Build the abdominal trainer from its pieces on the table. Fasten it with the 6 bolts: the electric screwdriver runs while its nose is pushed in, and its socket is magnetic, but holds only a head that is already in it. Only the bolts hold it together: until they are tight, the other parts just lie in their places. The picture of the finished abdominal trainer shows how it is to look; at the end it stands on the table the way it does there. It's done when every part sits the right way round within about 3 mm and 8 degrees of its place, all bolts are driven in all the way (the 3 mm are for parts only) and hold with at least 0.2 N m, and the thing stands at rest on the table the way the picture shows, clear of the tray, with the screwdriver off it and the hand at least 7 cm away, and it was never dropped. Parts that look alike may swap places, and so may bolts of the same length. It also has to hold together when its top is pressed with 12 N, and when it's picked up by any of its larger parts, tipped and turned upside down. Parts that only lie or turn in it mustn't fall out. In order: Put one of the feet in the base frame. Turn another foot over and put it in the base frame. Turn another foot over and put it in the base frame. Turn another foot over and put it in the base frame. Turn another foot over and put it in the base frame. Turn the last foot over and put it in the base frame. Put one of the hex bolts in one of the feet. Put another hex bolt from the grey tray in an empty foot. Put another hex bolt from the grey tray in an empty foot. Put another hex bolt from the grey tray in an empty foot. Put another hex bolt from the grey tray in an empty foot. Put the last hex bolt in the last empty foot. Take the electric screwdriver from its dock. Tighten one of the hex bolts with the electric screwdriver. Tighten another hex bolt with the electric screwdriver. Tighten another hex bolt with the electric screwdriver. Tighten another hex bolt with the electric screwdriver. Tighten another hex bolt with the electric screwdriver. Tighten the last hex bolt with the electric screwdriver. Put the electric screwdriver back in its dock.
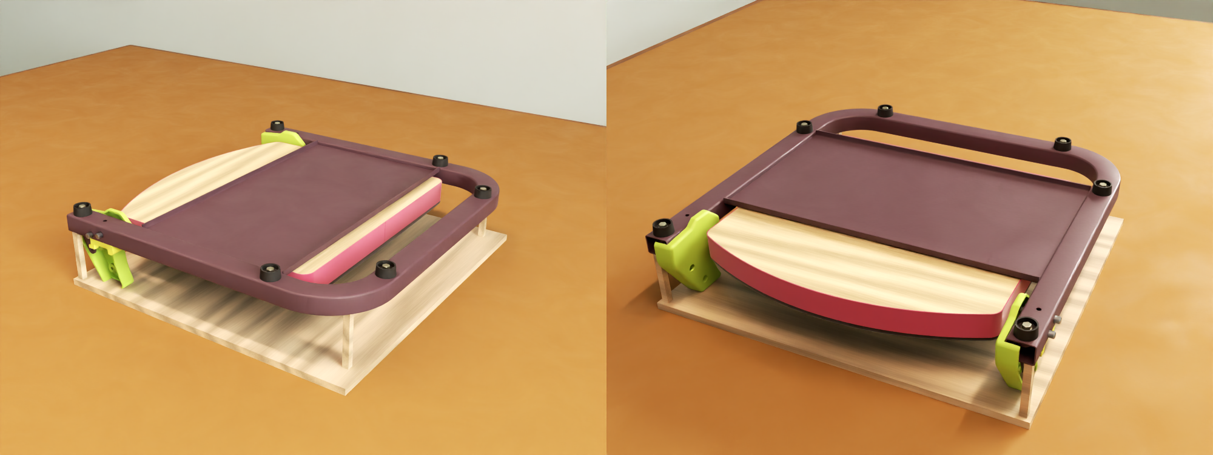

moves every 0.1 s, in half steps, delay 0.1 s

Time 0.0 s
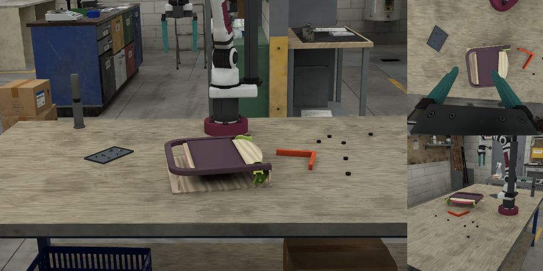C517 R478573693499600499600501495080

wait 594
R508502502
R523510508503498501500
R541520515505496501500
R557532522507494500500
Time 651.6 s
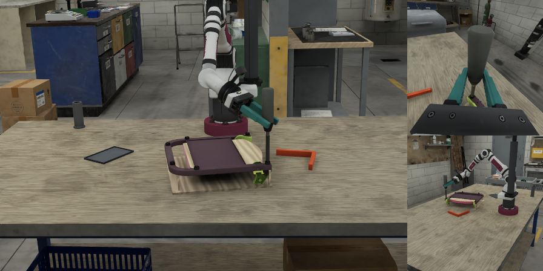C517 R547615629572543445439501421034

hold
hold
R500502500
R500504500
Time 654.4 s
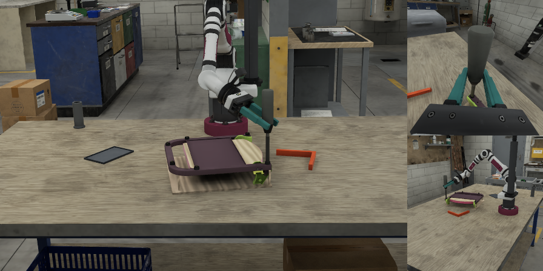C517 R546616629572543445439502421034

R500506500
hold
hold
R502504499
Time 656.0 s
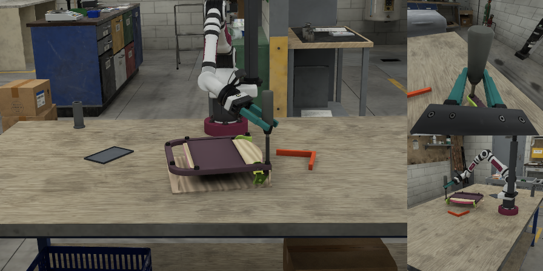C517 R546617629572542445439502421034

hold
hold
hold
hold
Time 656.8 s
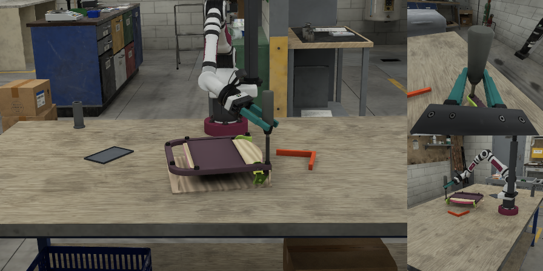C517 R547617629572542445439501421034

hold
hold
hold
hold
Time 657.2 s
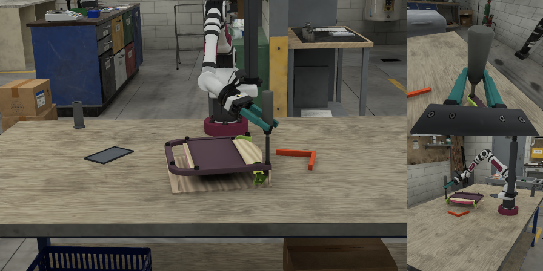C517 R546617629572542445439502421034

hold
hold
hold
hold
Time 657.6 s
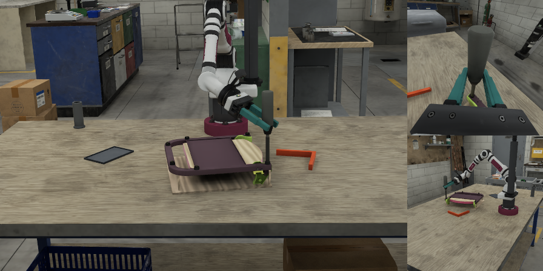C517 R546617629572542445439502421034

hold
hold
hold
hold
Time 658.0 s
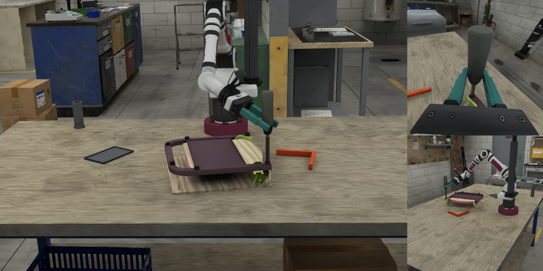C517 R546617629572542445439502421034

hold
hold
hold
hold
hold
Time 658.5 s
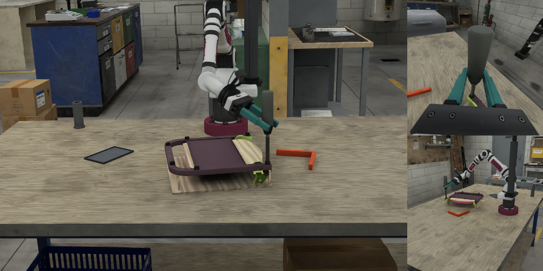C517 R546617629572542445439502421034

hold
hold
hold
hold
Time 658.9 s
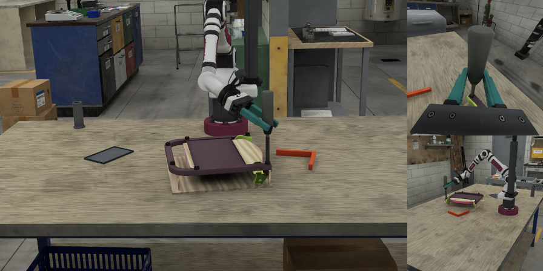C517 R546617629572542445439502421034

hold
hold
hold
hold
hold
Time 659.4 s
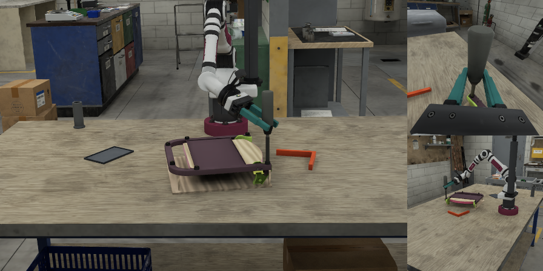C517 R546617629572542445439502421034

hold
hold
hold
hold
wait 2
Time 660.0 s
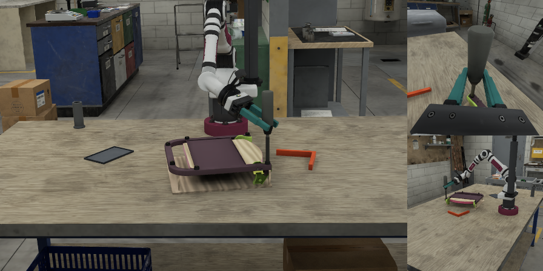C517 R546617629572542445439502421034

hold
hold
hold
hold
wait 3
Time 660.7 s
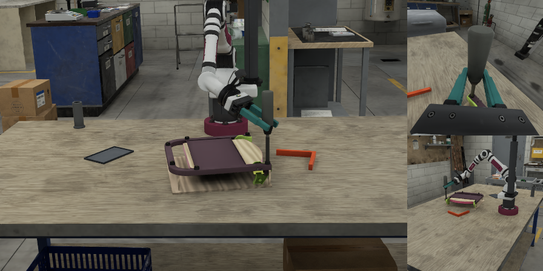C517 R546617629572542445439502421034

hold
hold
hold
hold
hold
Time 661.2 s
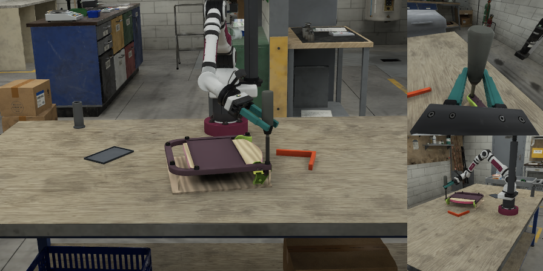C517 R546617629572542445439502421034

hold
hold
hold
hold
hold
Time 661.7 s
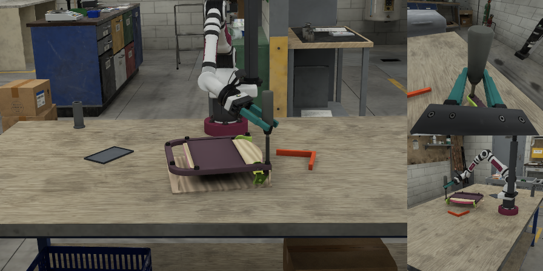C517 R546617629572542445439502421034

hold
hold
hold
hold
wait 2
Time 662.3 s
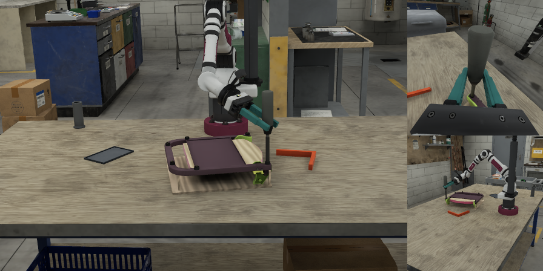C517 R546617629572542445439502421034

hold
hold
R502500499
R502494499
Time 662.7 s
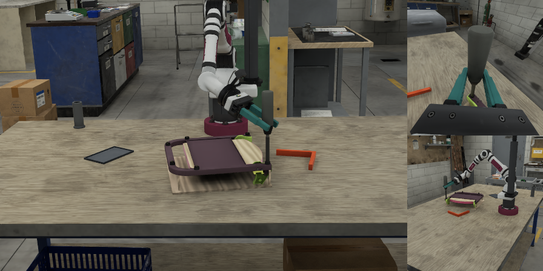C517 R546617629572542445439502421034

R502486499
R502478499
R490474494500502500500
R471482489500508500500
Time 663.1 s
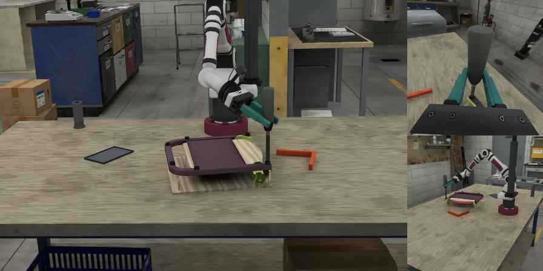C517 R547614629572543445439502421034

R447488485499512498500
R428494484499518498500
R411494482500522500500
R397494479500524500500
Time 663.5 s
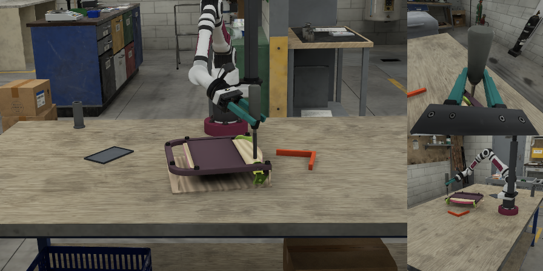C517 R535612626566542438431502428034

R393494479500524500500
R393498483498524501500
R401498486498522501500
R412496484500520500500
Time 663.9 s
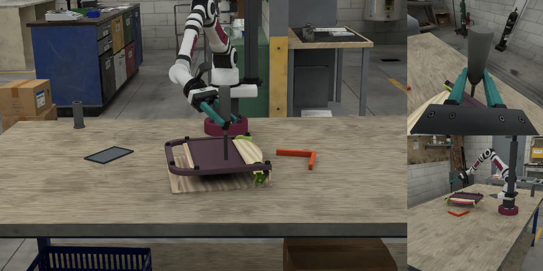C517 R513612622555542428420502440034

R425496486501518502500
R437496488501516502500
R453498490500514500500
R465500492500510500500
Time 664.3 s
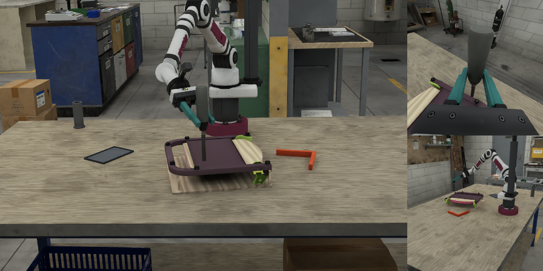C517 R498611620546543422414502449034

R479500496
R490498499498502501500
hold
hold
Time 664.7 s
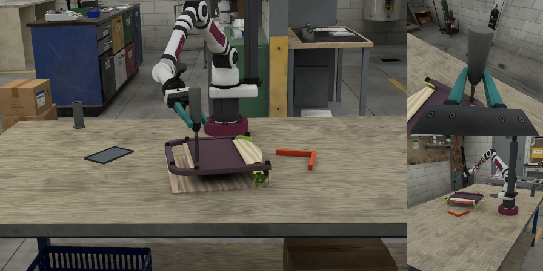C517 R494611619544542421412501452034

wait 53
R500502500
R499504503
R499504505
R499504505
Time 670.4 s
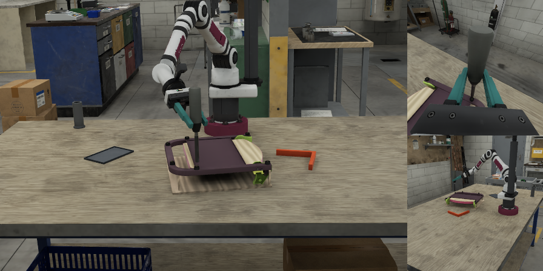C517 R494612619544542420412501453034

R498504504
R499504503
R499504503
R500504500
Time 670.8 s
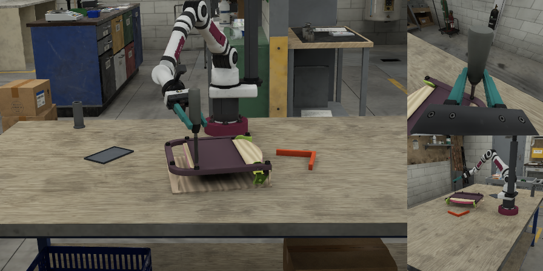C517 R494613620544542420412501453034

R500502500
hold
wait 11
R498500501
R498502501
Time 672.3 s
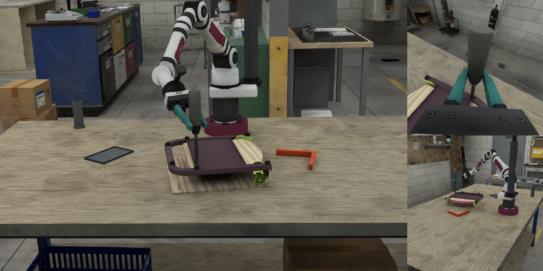C517 R494613620544542420412501452034

R500504500
hold
R500502500
R499502498
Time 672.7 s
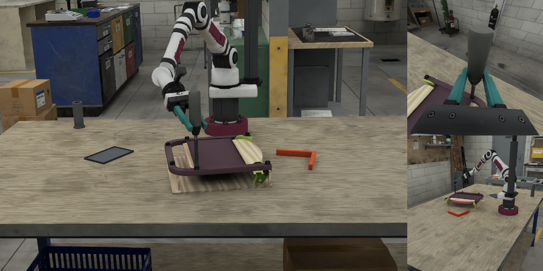C517 R494614620544542420412501452034

R499502498
R500502500
R500504500
hold
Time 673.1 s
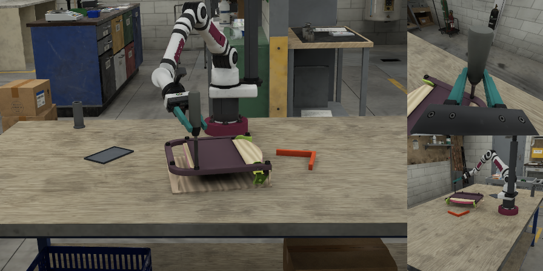C517 R494615620544542420412501452034

hold
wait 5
R500502500
R500504500
R501506502
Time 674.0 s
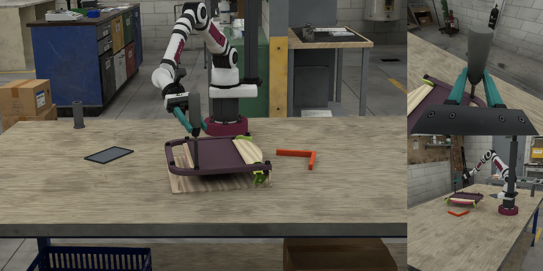C517 R494615620544542420412501452034

hold
R503506501
R503506501
hold
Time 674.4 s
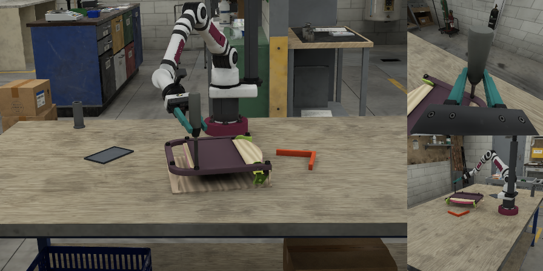C517 R494615620543542420412501453034

R500504500
R500504500502500499500
hold
R501504502
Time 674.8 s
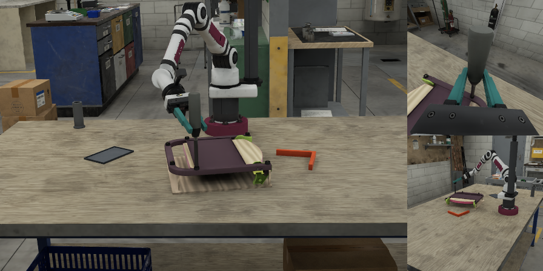C517 R494615620543542420412501453034

hold
R500502500
hold
hold
